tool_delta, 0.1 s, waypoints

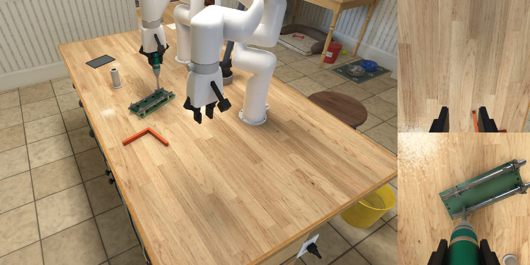R -193 565 1152, 1 100 0, -89 1 -46, 37. L 16 502 669, -1 100 0, -83 0 -56, 34. Camera 771, 0 66 76, 100 0 0

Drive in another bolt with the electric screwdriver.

R499498504499500500463 L500500500
